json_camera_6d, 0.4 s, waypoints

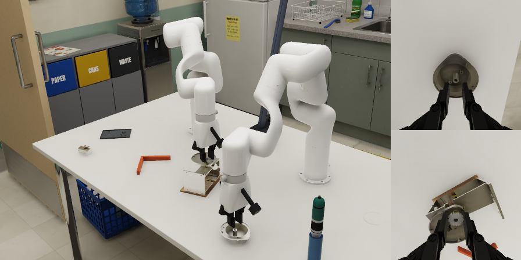R 45 94 1733, 5 91 42, -83 27 -49, 29. L 128 284 1452, 4 91 42, -80 28 -53, 24. Camera 953, -5 -91 -42
{"right": {"position": [0.045, 0.094, 1.733], "rotation": [0.562, 0.319, -0.763, -0.825, 0.274, -0.494], "gripper": 0.029}, "left": {"position": [0.128, 0.284, 1.452], "rotation": [0.597, 0.314, -0.738, -0.801, 0.284, -0.527], "gripper": 0.024}}

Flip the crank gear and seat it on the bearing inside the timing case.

{"right": {"position": [0.045, 0.104, 1.739], "rotation": [0.556, 0.317, -0.769, -0.830, 0.270, -0.488], "gripper": 0.000}, "left": {"position": [0.129, 0.304, 1.462], "rotation": [0.598, 0.314, -0.738, -0.801, 0.286, -0.527], "gripper": 0.024}}
